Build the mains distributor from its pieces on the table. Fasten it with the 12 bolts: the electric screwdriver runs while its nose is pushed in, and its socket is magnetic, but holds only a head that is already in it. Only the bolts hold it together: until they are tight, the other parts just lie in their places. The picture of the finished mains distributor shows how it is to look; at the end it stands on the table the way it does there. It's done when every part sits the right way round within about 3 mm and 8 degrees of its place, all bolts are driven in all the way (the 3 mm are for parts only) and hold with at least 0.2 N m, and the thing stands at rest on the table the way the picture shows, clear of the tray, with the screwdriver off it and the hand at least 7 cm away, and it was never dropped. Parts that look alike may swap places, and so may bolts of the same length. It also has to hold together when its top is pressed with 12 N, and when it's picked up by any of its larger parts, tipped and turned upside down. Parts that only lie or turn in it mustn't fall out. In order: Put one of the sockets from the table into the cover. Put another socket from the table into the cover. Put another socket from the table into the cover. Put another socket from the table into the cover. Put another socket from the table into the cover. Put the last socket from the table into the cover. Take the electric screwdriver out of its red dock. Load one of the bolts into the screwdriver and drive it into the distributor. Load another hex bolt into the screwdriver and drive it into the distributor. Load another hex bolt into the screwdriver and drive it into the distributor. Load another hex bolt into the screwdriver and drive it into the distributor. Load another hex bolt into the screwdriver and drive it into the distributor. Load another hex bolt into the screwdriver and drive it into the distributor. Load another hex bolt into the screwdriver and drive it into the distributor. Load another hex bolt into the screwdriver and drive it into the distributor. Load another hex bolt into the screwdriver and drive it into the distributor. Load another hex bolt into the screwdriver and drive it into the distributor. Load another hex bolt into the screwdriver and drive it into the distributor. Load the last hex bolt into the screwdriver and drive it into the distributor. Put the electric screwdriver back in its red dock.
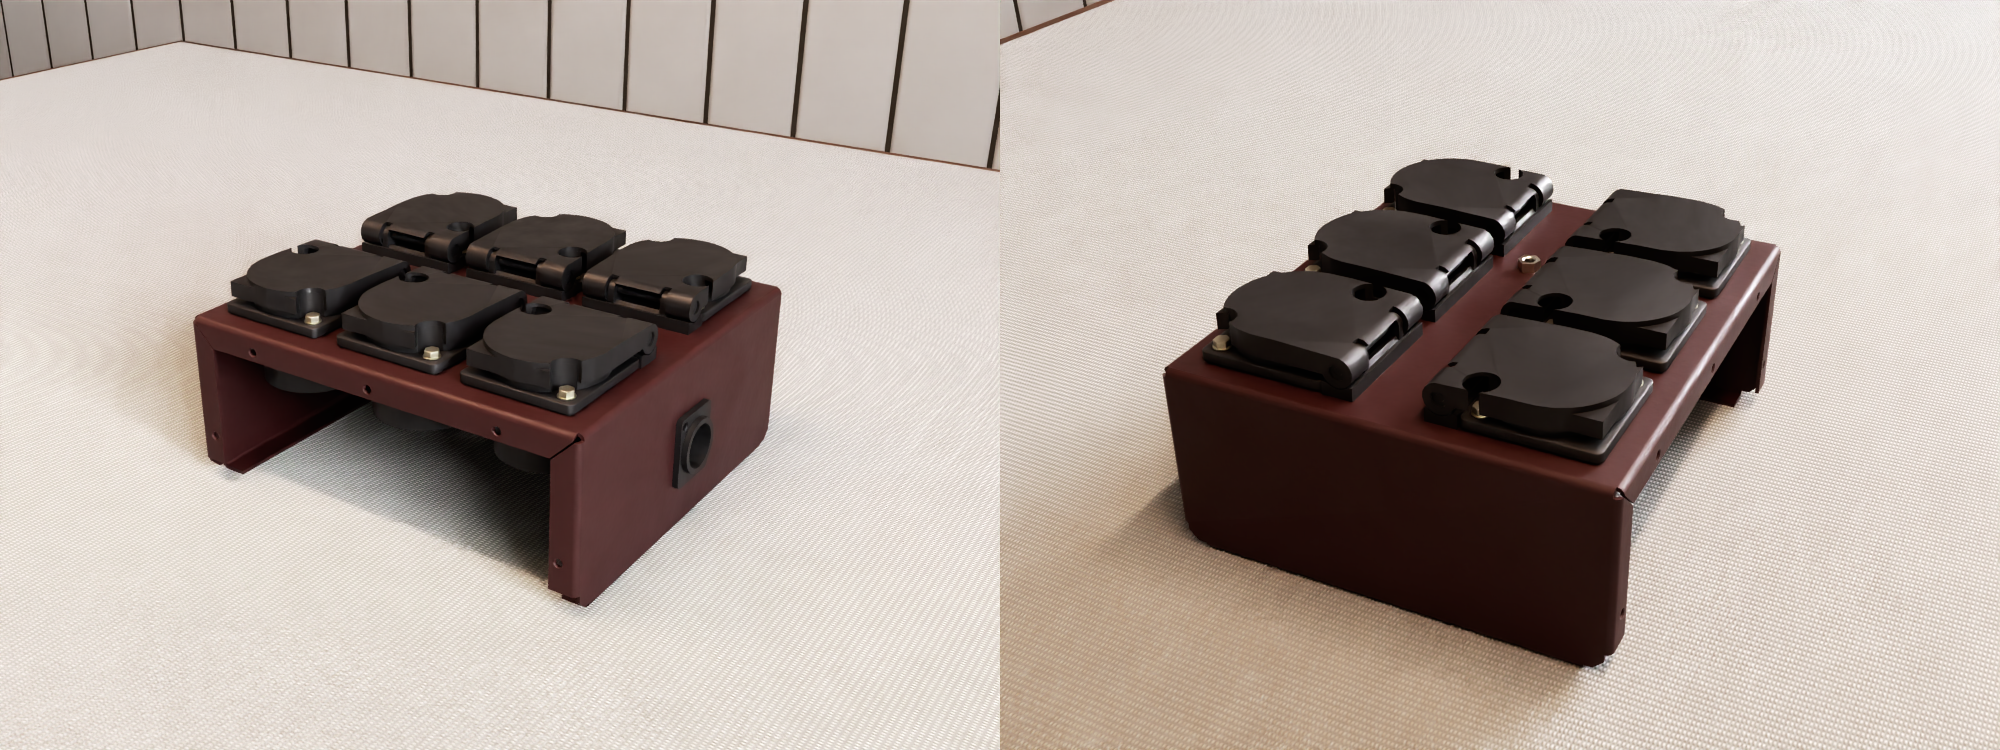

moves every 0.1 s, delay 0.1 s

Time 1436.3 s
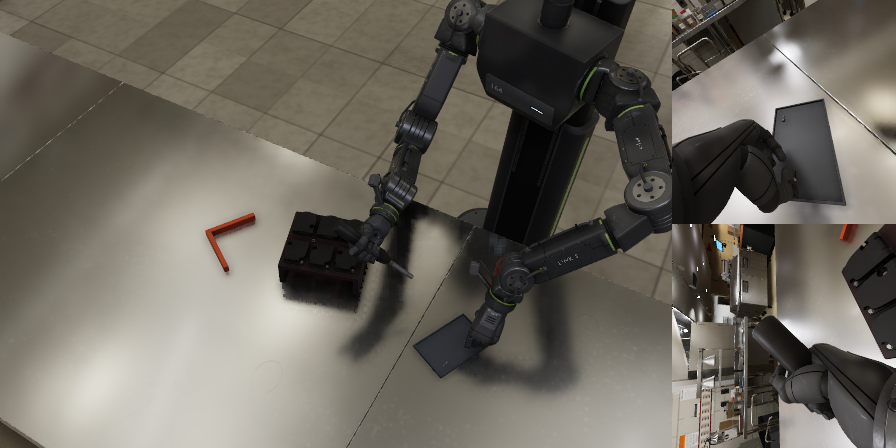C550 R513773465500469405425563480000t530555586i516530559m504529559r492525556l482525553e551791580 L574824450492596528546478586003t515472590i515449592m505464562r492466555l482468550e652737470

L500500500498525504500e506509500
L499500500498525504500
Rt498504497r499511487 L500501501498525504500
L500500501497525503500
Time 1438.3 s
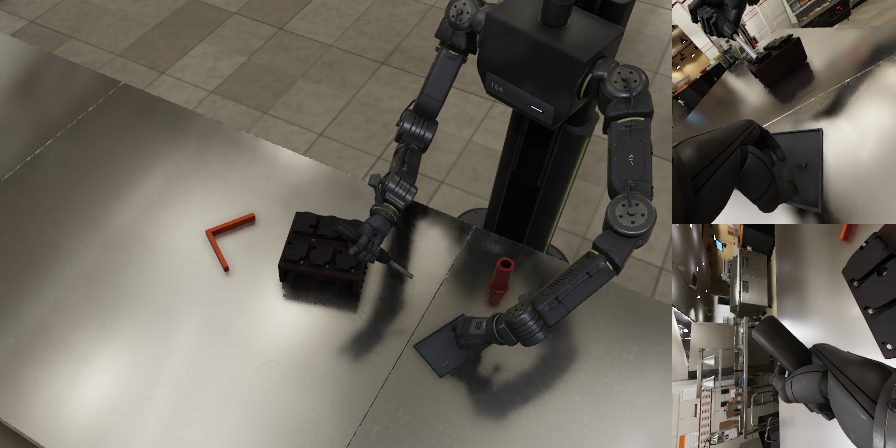C550 R513773465500469405425563480000t530555585i517530559m504529559r493525556l482525553e551791581 L573825448506599514594500465003t515472590i515449592m505464562r492466555l482468550e646756474

L500499502498515502500
L500499502498509501500
hold
L500499502500502500500
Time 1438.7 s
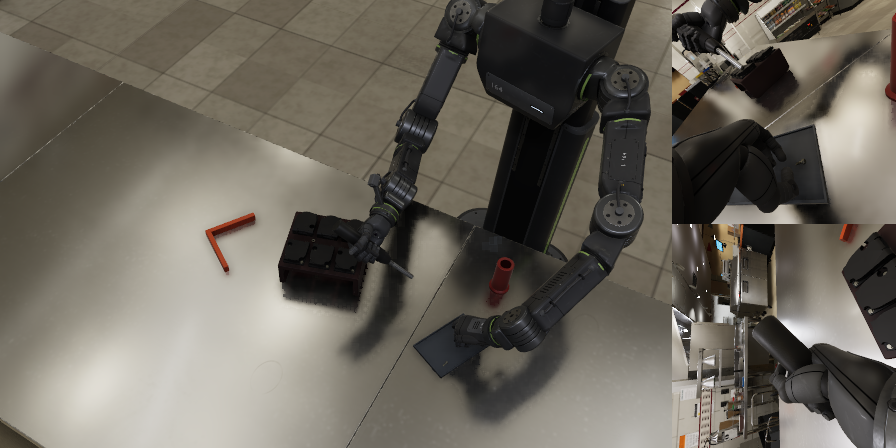C550 R513773465500469405425563480000t530555585i517530559m504529559r493525556l482525553e551791581 L573826448506599511586501450003t515472590i515449592m505464562r492466555l482468550e641757476

Rl500510485
hold
L501498502
Rm501509490
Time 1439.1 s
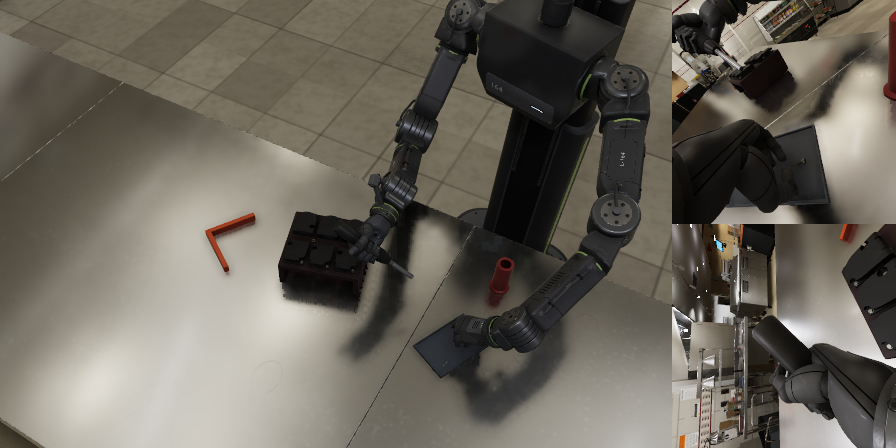C550 R513773465500469405425563480000t530555585i517530559m504529559r493525556l482525553e551791581 L573826448506599512586501449003t515472590i515449592m505464562r492466555l482468550e640757476

Rt498503499
hold
hold
hold
Rm499509490
hold
Rr498511488l499510485
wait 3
L501499502
Rt498504498 L502501505499500500500
Rm500509489 L504502509
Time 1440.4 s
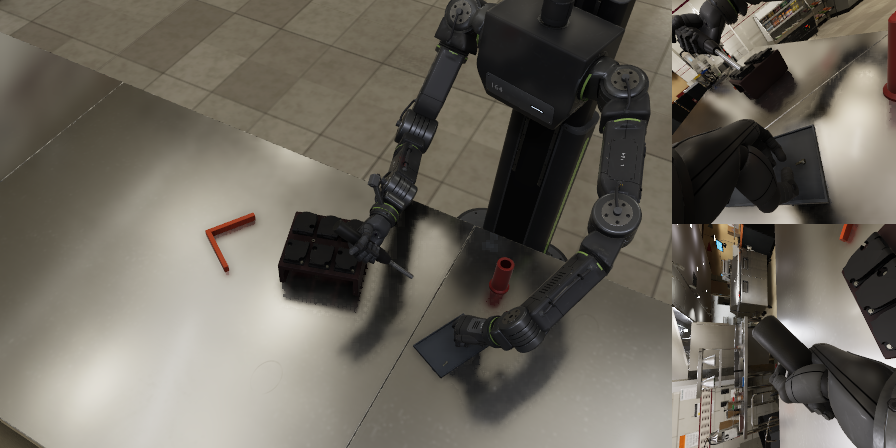C550 R513773465500469405425563480000t530555586i517530559m504529559r492525556l482525553e551791581 L573826448506599512586501449003t515472590i515449592m505464562r492466555l482468550e640757476

L505504511
Rt499504497 L505505509
L503506506
L502507503
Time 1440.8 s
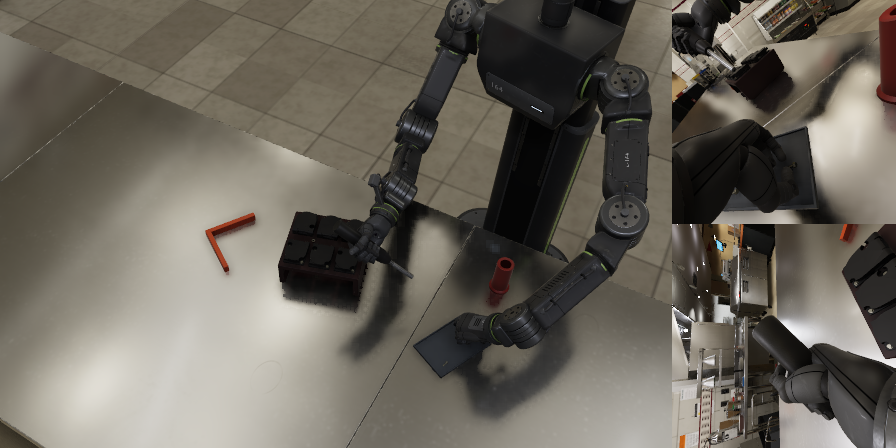C550 R513773465500469405425563480000t530555586i517530559m505529559r492525556l482525553e551791581 L575828450506599511586500449003t515472590i515449592m505464562r492466555l482468550e644758475

L501505502
Rr499512488 L500503502
L500501502
L500501502
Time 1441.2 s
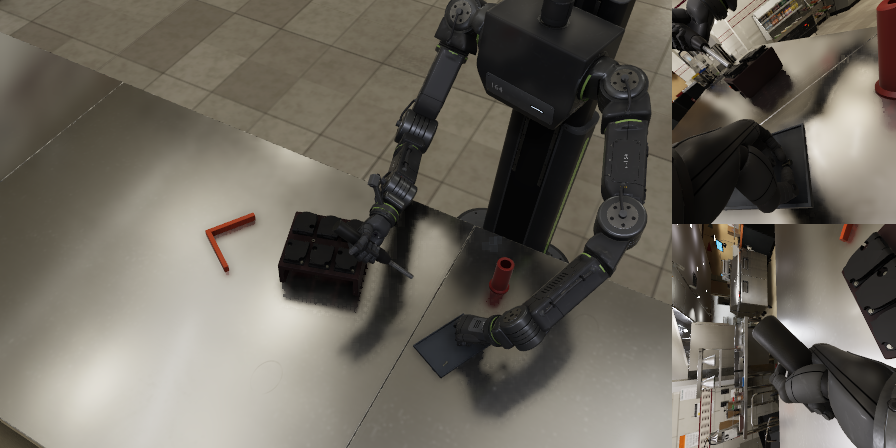C550 R513773465500469405425563480000t530555585i517530559m505529559r492525556l482525553e551791581 L575830450506599511586500449003t515472590i515449592m505464562r492466555l482468550e643759476

hold
hold
Rt498503498 Lt500500501
hold
hold
Lt500500501
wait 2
Li500501501
hold
Rm500509490 Lt500499501i500502501
L501501502t500496500i501505500
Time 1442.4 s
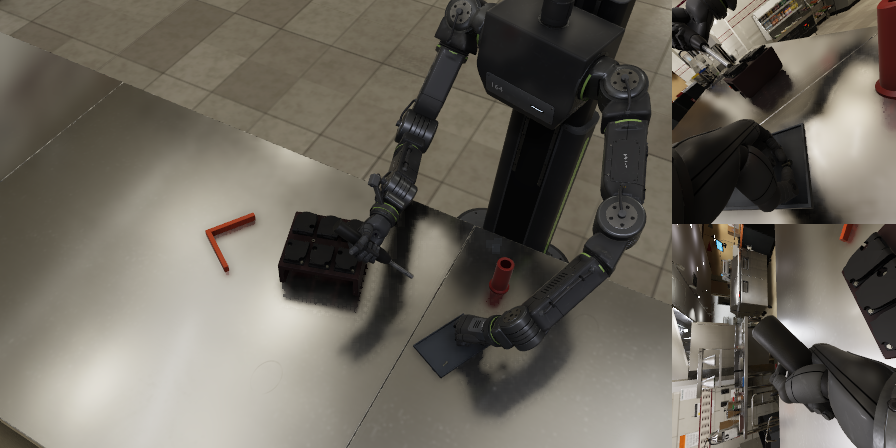C550 R513773465500469405425563480000t530555585i517530559m505529559r493525556l482525553e551791581 L575830450506599511586501449002t515472591i515450592m505464562r492466555l482468550e643759476

L501501502t500496500i501505500
Lt500496500i501505500
Lt500497500i500504500
Lt500499500i499500500
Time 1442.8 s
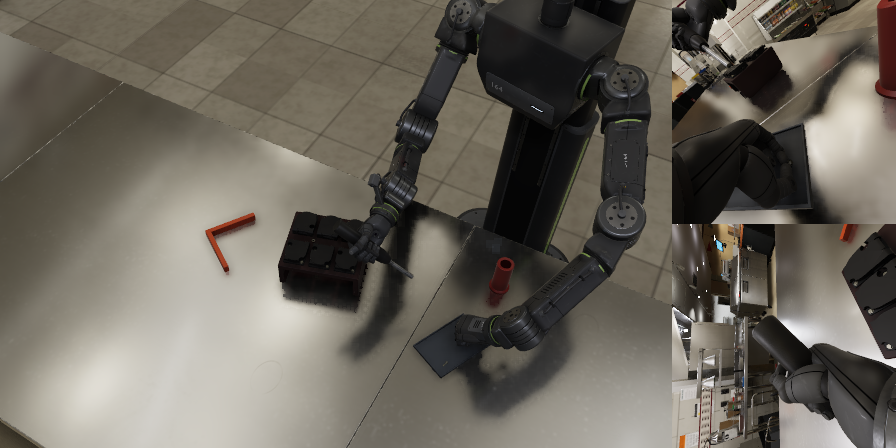C550 R513773465500469405425563480000t530555585i517530559m505529559r493525556l482525553e551791581 L575830451506599511586501449000t515467590i516456592m505464562r492466555l482468550e643759476

Lt500500499i500502499
Rl498509485 Lt501498498i501504498m500500498r500500498l500499499
Rt499503499 Li501504498m500500497l501499498
Lt501496498i501504498r500500497
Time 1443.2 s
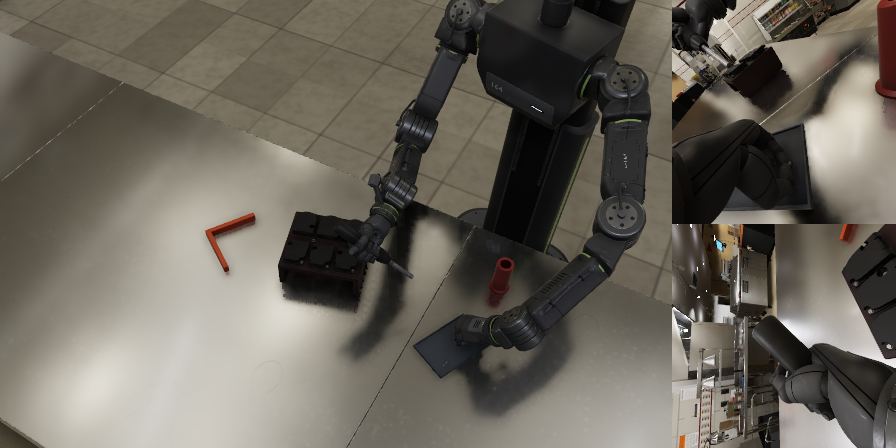C550 R513773465500469405425563480000t530555585i517530559m505529559r493525556l482525553e551791581 L575830451506599511586501449000t515467590i516456591m505464561r492466554l482467549e643759476

Rl499510485 Lt500495498i500505498m500500497l501500498
Lt500496499i500504498r500500498l500500498
L501499502t500497499i500503498m500500497r500500498l500500498
Rl499510485 L500498502i501503498r500500498
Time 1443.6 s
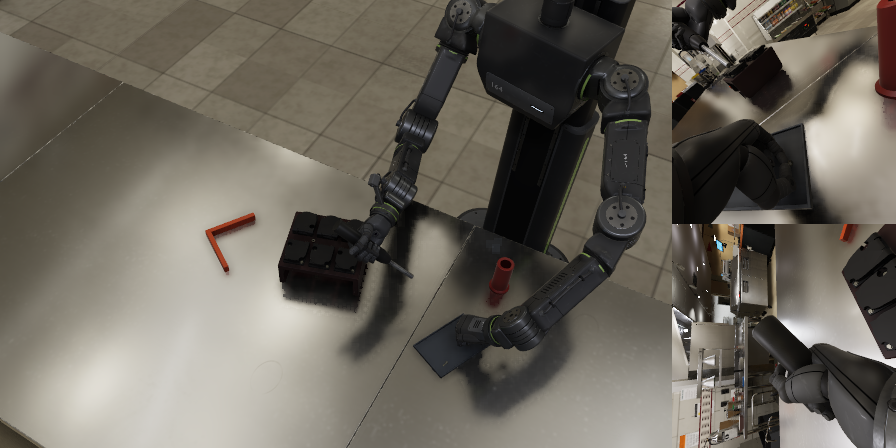C550 R513773465500469405425563480000t530555586i517530559m505529559r493525556l482525553e551791581 L575830451506599511586501449000t514467589i516457591m505463558r492466551l482467546e643759476

L500496502t501498499m500500498r500499498l500499498
Rl500510484 L500495502t501498500m500499498l500499499
L501493502i500502499m500499499r500499499
L501492502e499494498
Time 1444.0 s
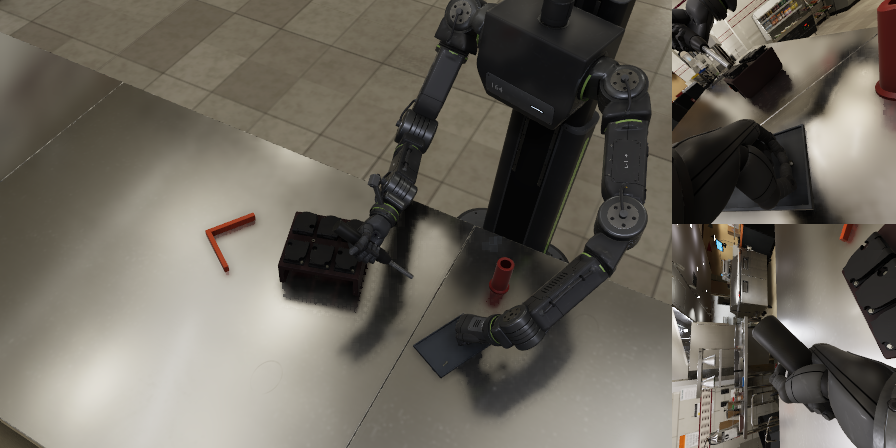C550 R513773465500469405425563480000t530555586i517530559m505529559r493525556l482525553e551791581 L575829451506599511586500449000t515467590i516457591m506463555r492466549l482466545e643759476

Lt500499499m500500501r500499500
Lr500500501l500500501
Rt498504497 Lt500498499
L500498501m500500501
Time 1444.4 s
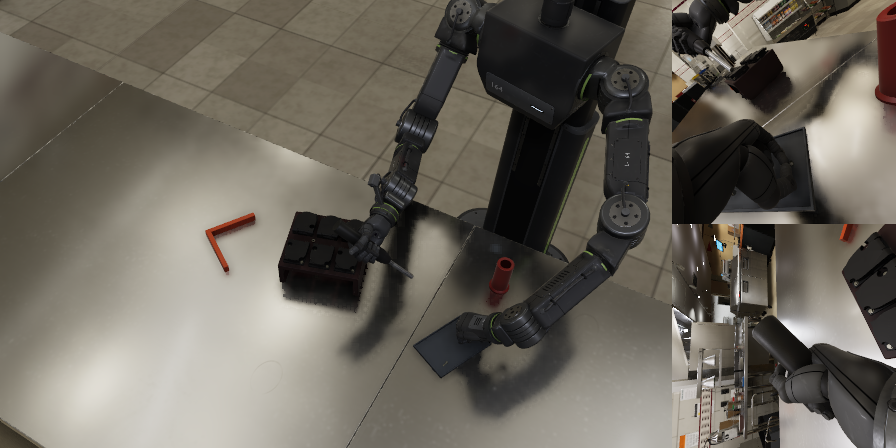C550 R513773465500469405425563480000t530555586i517530559m505529559r493525556l482525553e551791581 L575828451506599511586500449000t515467590i516457591m506463556r492465550l482466545e644757475

hold
hold
hold
hold
hold
Rl499510485
hold
hold
Rt498503499
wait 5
Lr500500501
hold
hold
hold
Rt499504497
hold
hold
Lt500499500i501503499
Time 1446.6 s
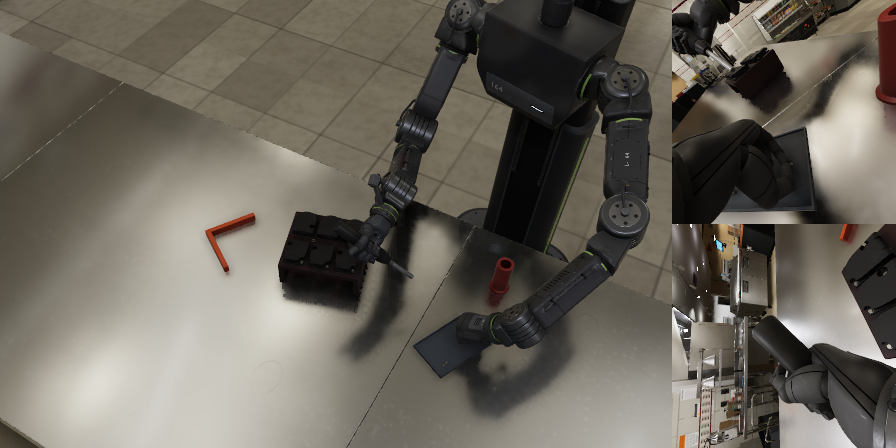C550 R513773465500469405425563480000t530555585i517530559m505529559r493525556l482525553e551791581 L575828451506599511586500449000t515467590i516457591m506463556r492465551l482466546e644757475

Ri501508488
hold
Lt500498499
Lt500497499
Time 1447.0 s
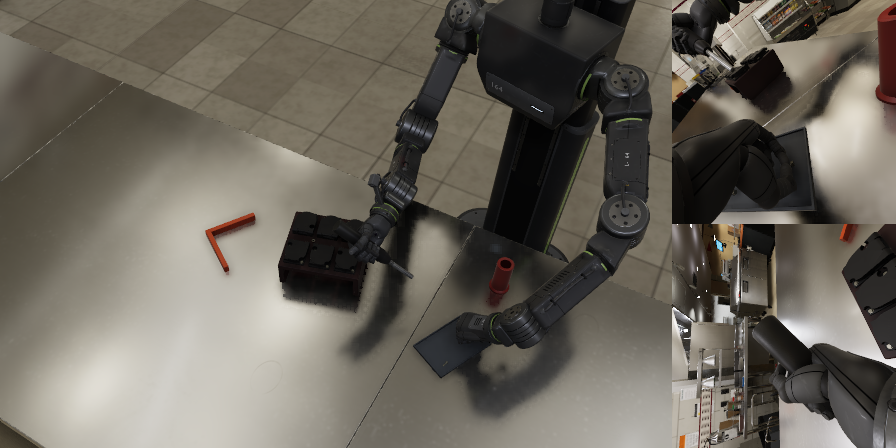C550 R513773465500469405425563480000t530555585i516530559m505529559r493525556l482525553e551791581 L575828451506599511586500449000t515468590i517457592m506463557r492465551l482466546e644757475

hold
hold
Lt500498499i500503498
Rt498503499
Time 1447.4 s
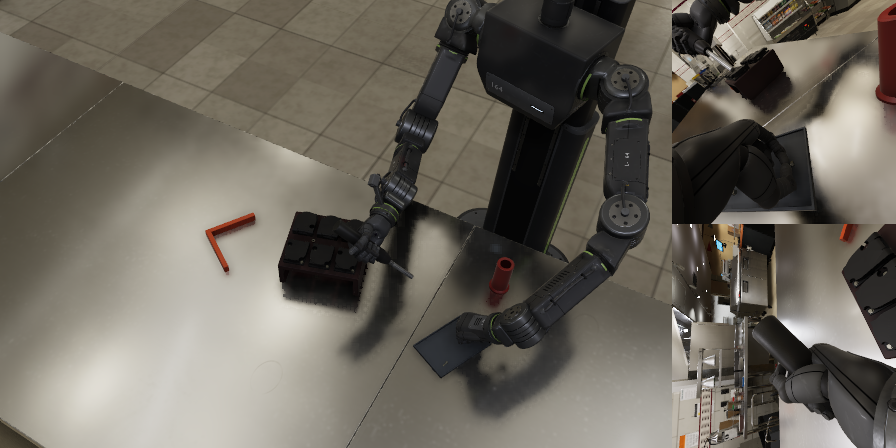C550 R513773465500469405425563480000t530555585i516530559m505529559r493525556l482525553e551791581 L575828451506599511586500449000t515467590i517457592m506463557r492465551l482466546e644757475

hold
Rm499509490
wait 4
L500495503500499500500
L498487504500497500500
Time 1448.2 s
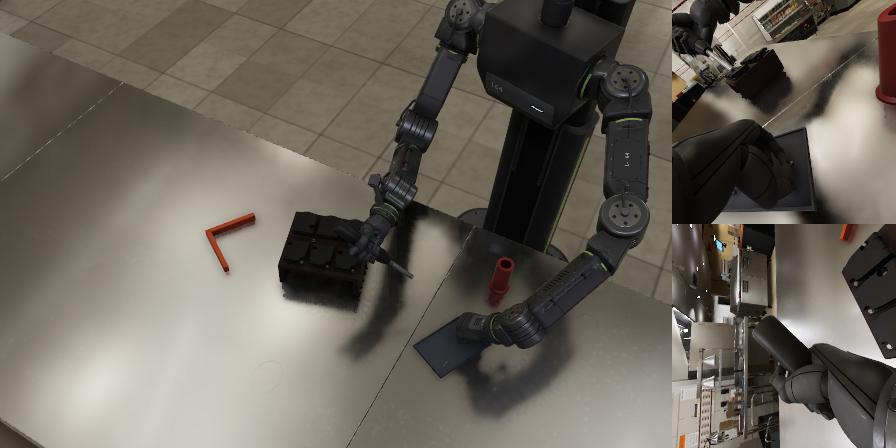C550 R513773465500469405425563480000t530555586i516530559m504529559r493525556l482525553e551791581 L575828451506599511586500449000t515467590i516457592m506463557r492465551l482466546e644757475

Rt499504497m500509489 L495483507500492500500
L491484511500486500500
L488487515500481500500
L485488518500477500500
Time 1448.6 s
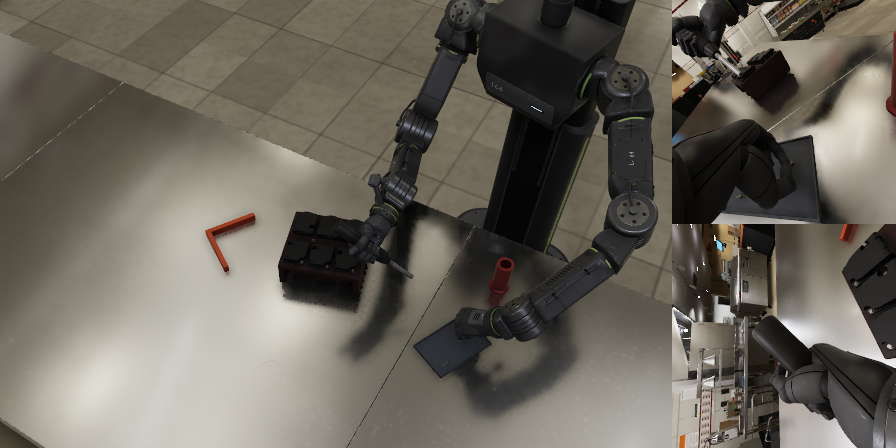C550 R513773465500469405425563480000t530555585i516530559m504529559r493525556l482525553e551791581 L573824452506599511590500456000t515467590i516457592m506463557r492465551l482466546e648755474

L484489520500476500500
Rm500509490 L484489520500475500500e510484496
L484489520501475501500
L485490518502475501500
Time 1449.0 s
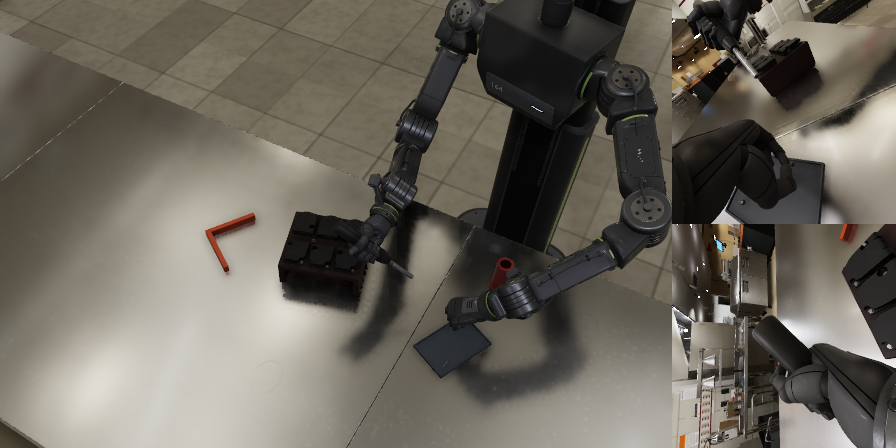C550 R513773465500469405425563480000t530555585i516530559m504529559r493525556l482525553e551791581 L568820458503599512598499481000t515467590i516457592m506463557r492465551l482466546e653750472

L487491517503475502500
L488492515505475503500
Rt498503498 L489493514506476503500e495483498
L491494512508476504500
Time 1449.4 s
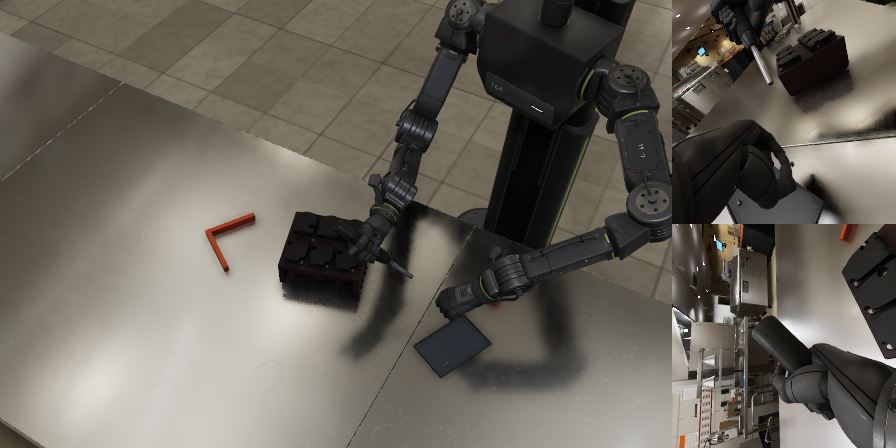C550 R513773465500469405425563480000t530555585i516530559m504529559r493525556l482525553e551790581 L563818463498599515600501510000t515467590i516457592m506463557r492465551l482466546e654744471

L492496511509477504500
Rt499503499i501507488m501509490 L494497509511478505500
L496498508513479506500
L498498505514479507500
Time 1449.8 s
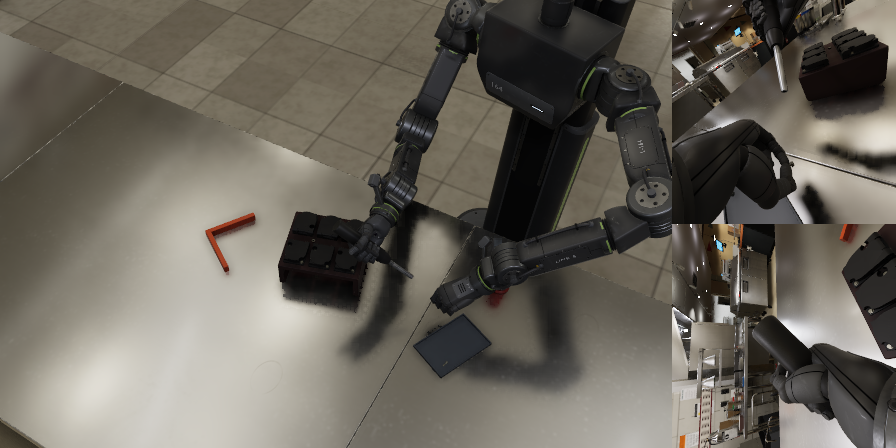C550 R513773465500469405425563480000t530555585i516530559m505529559r493525556l482525553e551790581 L560816466489597523593503536000t515467590i516457592m506463557r492465551l482466546e653741471

L499499504514480508500
L500500503514480508500
Rm500509490 L500501503515481508500
L501501502515481509500
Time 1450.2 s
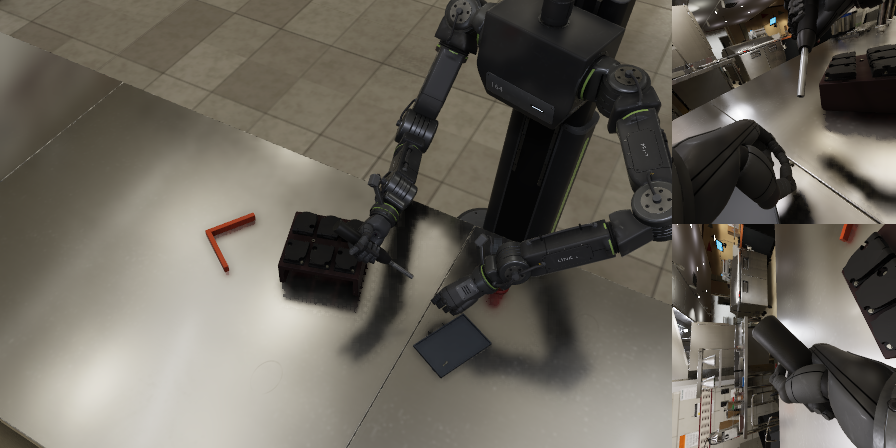C550 R513773465500469405425563480000t530555586i516530559m505529559r493525556l482525553e551790581 L559816468474591534582502557000t515467590i516457592m506463557r492465551l482466546e657745471

Rm499509490r498511487 L501500503515481509500
L501500503514481509500
L501500503514481509500
Rt498504497 L501501503514481508500
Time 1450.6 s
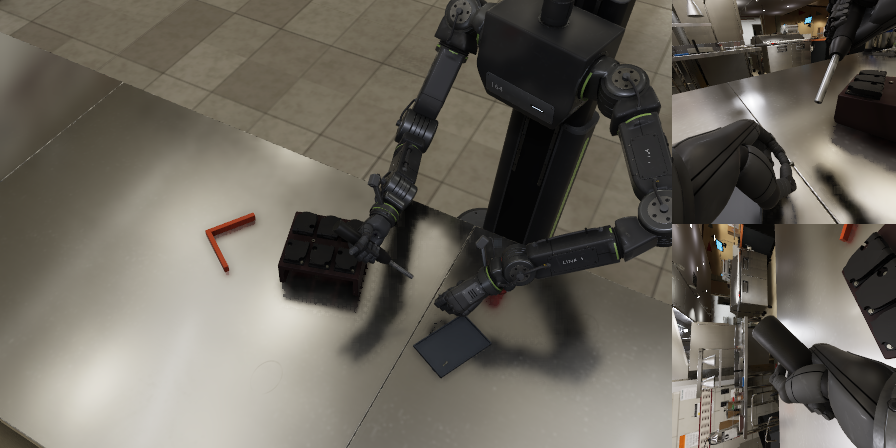C550 R513773465500469405425563480000t530555586i516530559m504529559r492525555l482525553e551790581 L558816469458581541568498574000t515467590i516457592m506463557r492465551l482466546e662752473

Ri502507488 L500501503515481508500
L500501503515481509500
L500501503514481509500
L500500504513483508500
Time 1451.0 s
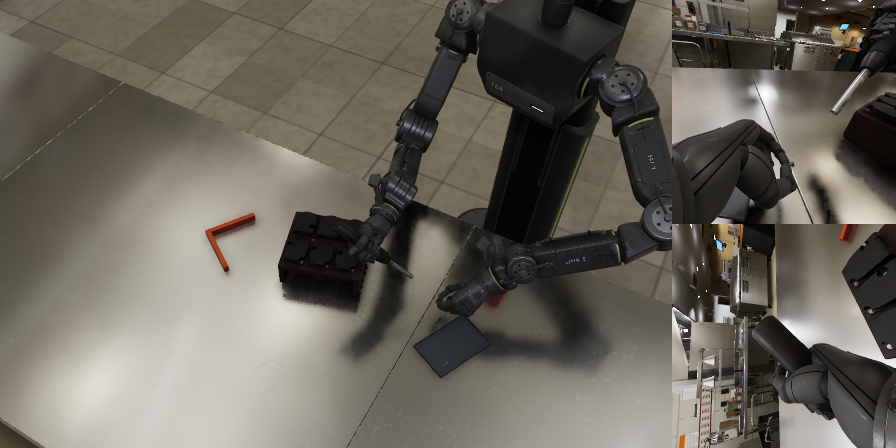C550 R513773465500469405425563480000t530555585i517530559m504529559r492525555l482525553e551790581 L558816469442569543551490586000t515467590i516457592m506463557r492465551l482466546e667761476

Rr499512488 L500500503511485507500
L500500503508489505500
L500500502505492503500
L500499502503496502500
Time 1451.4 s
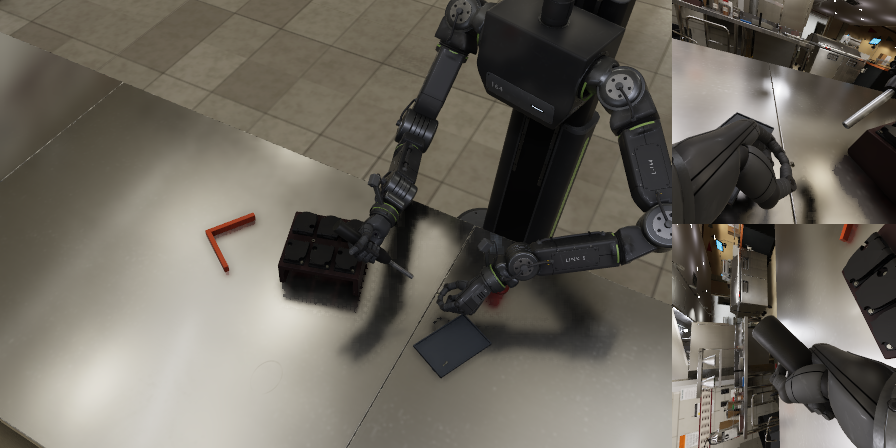C550 R513773465500469405425563480000t530555585i517530559m504529559r492525556l482525553e551790581 L557816470429558540536481591000t515467590i516457592m506463557r492465551l482466546e670768480

Le499499499
hold
Ri501507488
hold
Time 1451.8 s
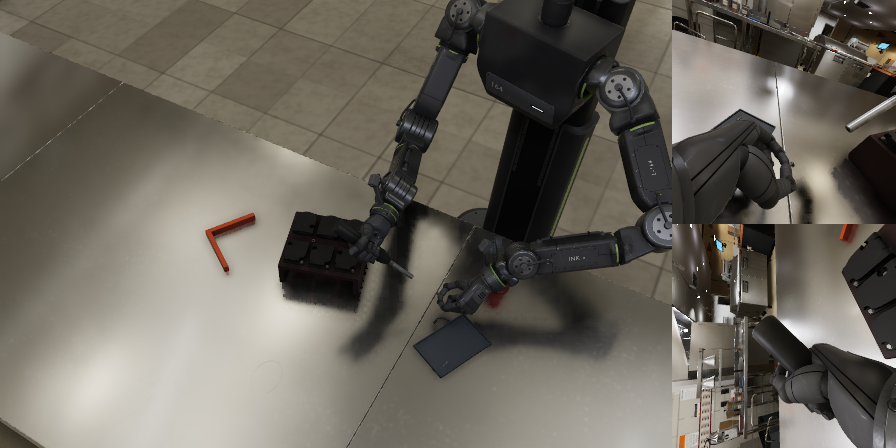C550 R513773465500469405425563480000t530555585i517530559m504529559r492525556l482525553e551790581 L557816470427556539533479592000t515467590i516457592m506463557r492465551l482466546e670769481

Rm500509489
hold
hold
hold
hold
hold
hold
hold
Rt499504498
hold
hold
hold
hold
hold
hold
hold
hold
Rt498503498r499512488
hold
hold
hold
Rm500509490
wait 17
Rt499504498
hold
hold
L499498502
R500499502502502499500 L493493503500498500500
R499500502505504499500e497496497 L485487505501495500500
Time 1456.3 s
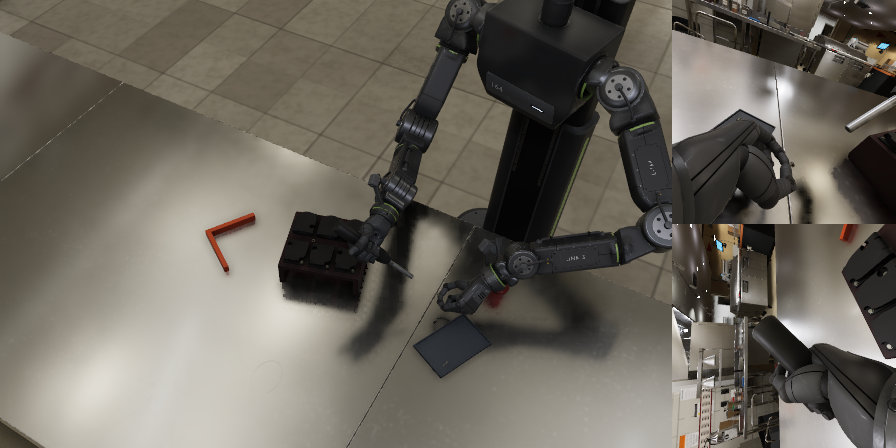C550 R513773465500469405425563480000t530555586i517530559m505529559r493525556l482525553e551790581 L557816470427556539533479592000t515467590i516457592m506463557r492465551l482466546e670769480

R498501502508507498500e494493495 L477481507503493500500
R496502502511509498500e490489493 L473477508503492501500
R495503501514511497500e490486490 L474478507
R495504501516513497500e491483486 L480482505501496501500
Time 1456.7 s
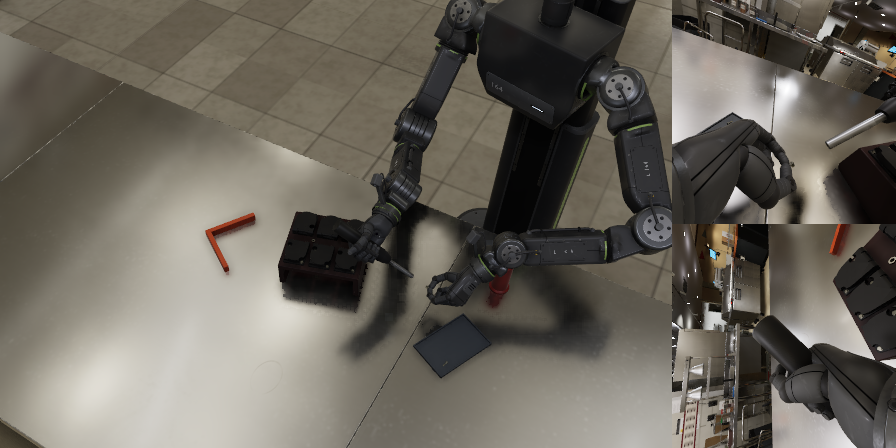C550 R512774465492478403425566491000t530555586i517530559m505529559r493525556l482525553e550789580 L550810471424554535526477594000t515467590i516457592m506463557r492465551l482466546e665771480

R496504500517514497500t498503498r498511488e492480483 L488489503
R496503501516514497500
R496502501515513497500e499481481 L498497501
R497502501513511497500 L499498502
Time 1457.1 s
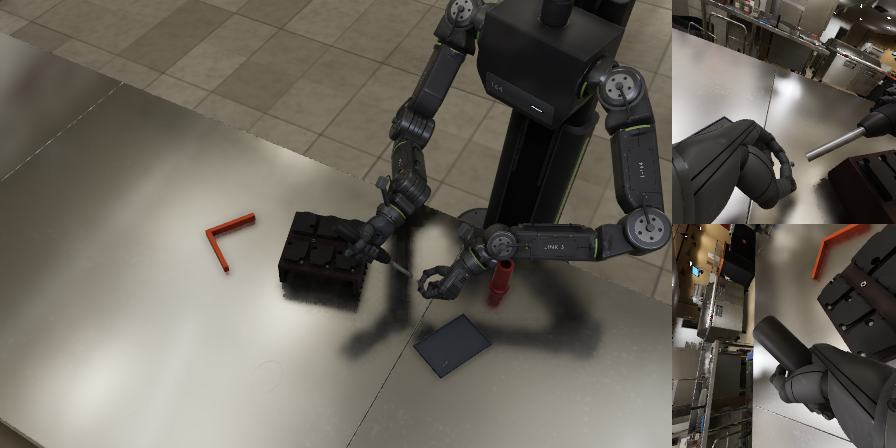C550 R510777465476496403428567515000t530555585i517530559m505529559r492525556l482525553e548784575 L545807472423554534524476594000t515467590i516457592m506463557r492465551l482466546e660771480

R499501501511508498500
R499500501508506499500
hold
R500499502
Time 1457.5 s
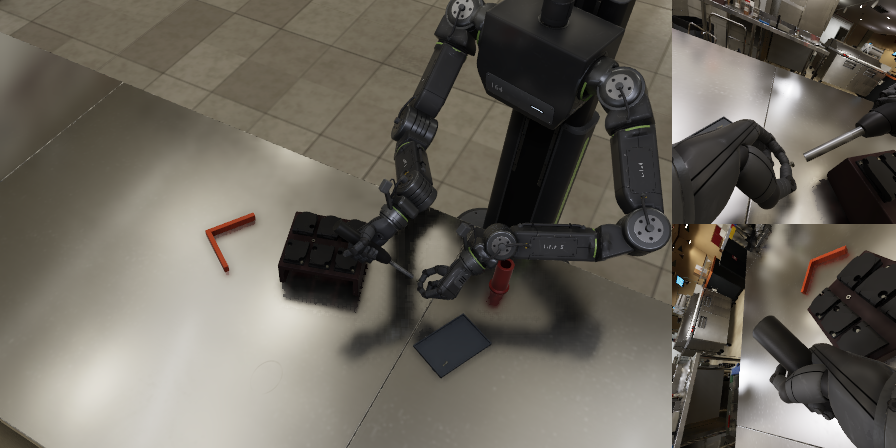C550 R509778465468508406431566529000t530555585i517530559m505529559r492525556l482525553e548780570 L545807472423554534524476594000t515467590i516457592m506463557r492465551l482466546e660771480

R500499502501501499500
hold
hold
hold
hold
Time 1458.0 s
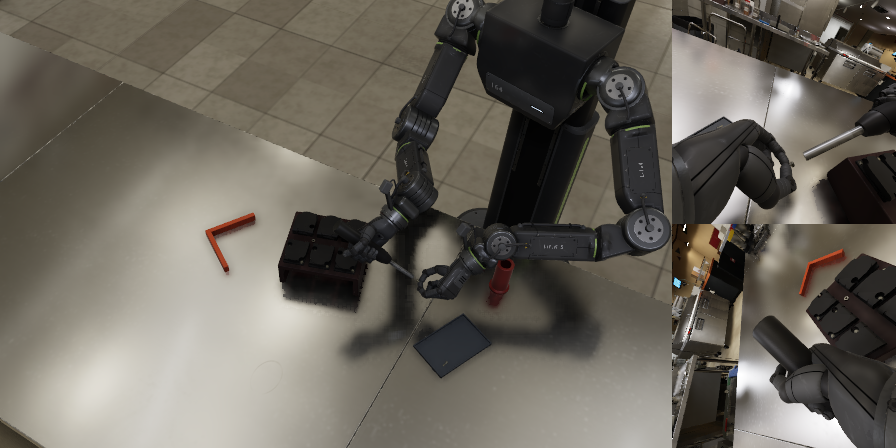C550 R509778465466509406432566531000t530555585i517530559m505529559r492525556l482525553e549779569 L545807472423554534524476594000t515467590i516457592m506463557r492465551l482466546e660771480

hold
Rr499512488 Lt501498499
hold
hold
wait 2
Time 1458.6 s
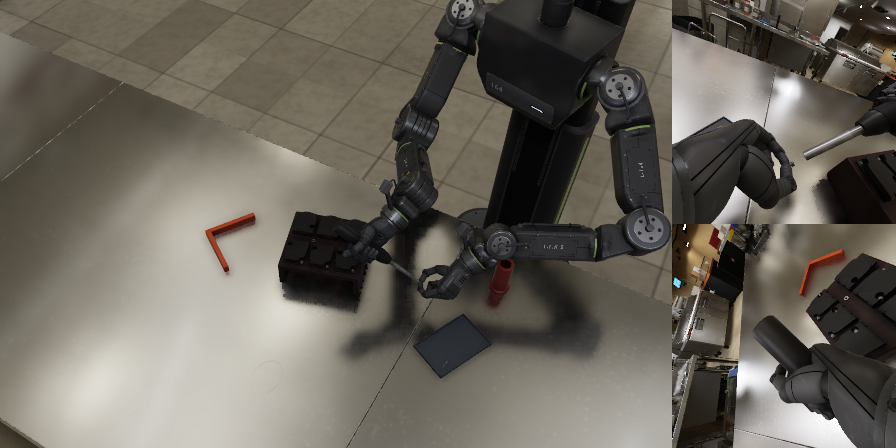C550 R509778465466509406432566531000t530555585i517530559m505529559r492525556l482525553e549779569 L545807472423554534524476594000t515467590i516457592m506463557r492465551l482466546e660771480

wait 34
Rt499504498
hold
hold
hold
hold
hold
hold
hold
hold
hold
Rt498503498i501508488
hold
Lt500498500
hold
Rr499511487
hold
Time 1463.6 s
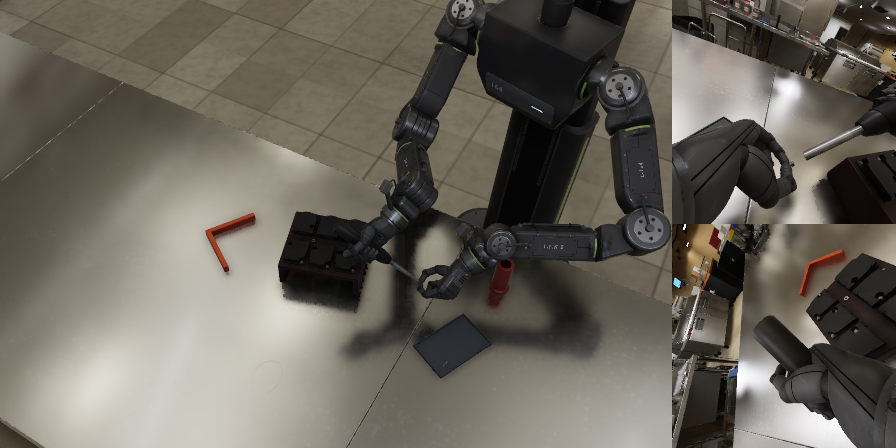C550 R509778465466509406432566531000t530555585i516530559m505529559r492525556l482525553e549779569 L545807472423554534524476594000t515467591i516457592m506463557r492465551l482466546e660771480

hold
Rm499509490
hold
L499497501500501500500
Rl499509484 L498495501500502500500
Rm500509490 L497494501500503500500
L497494501
L497495501
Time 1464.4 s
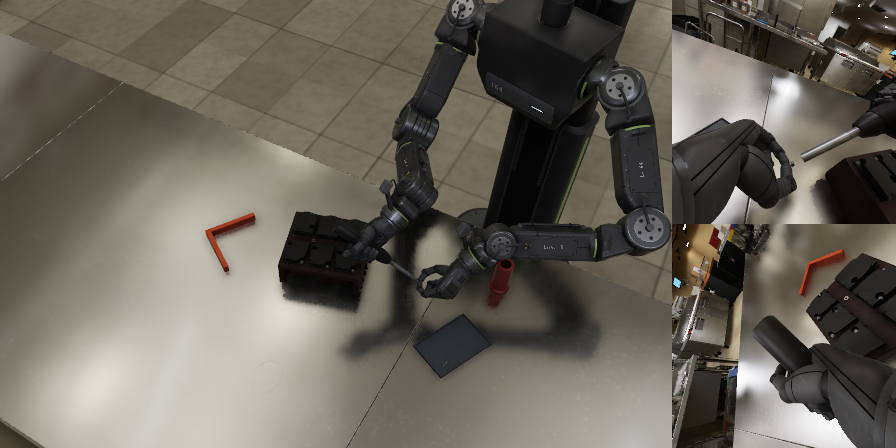C550 R509778465466509406432566531000t530555585i516530559m504529559r493525555l482525553e549779569 L544806472423554535526476594000t515467591i516457592m506463557r492465551l482466546e659770480

Rr499512488 L498495502
hold
L499497502
hold
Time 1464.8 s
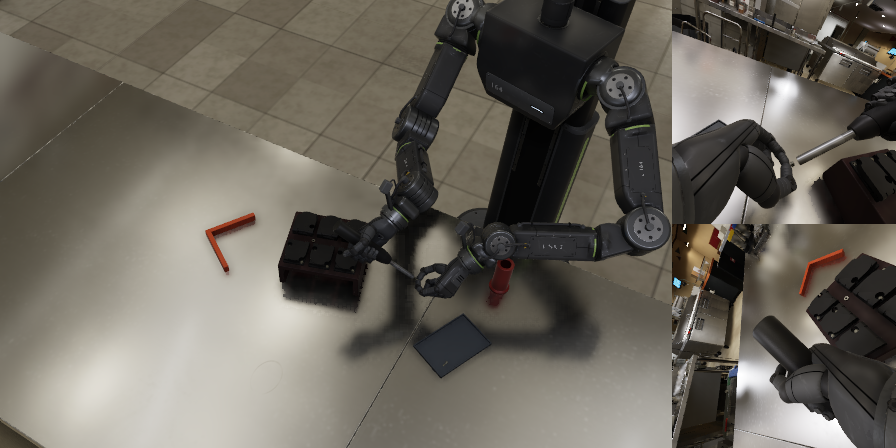C550 R509778465466509406432566531000t530555585i516530559m504529559r493525555l482525553e549779569 L544804472424554536527476593000t515467591i516457592m506463557r492465551l482466546e659770479

hold
hold
Rm500509490
Rl500510484
hold
hold
hold
hold
hold
hold
Rl499510485
hold
hold
hold
Rr498512488
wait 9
Ri502507488
hold
hold
Rt499503499
hold
hold
hold
Rr499512488
Ri501507488
Rt498504497 L500499501500501499500
L499498501503503499500
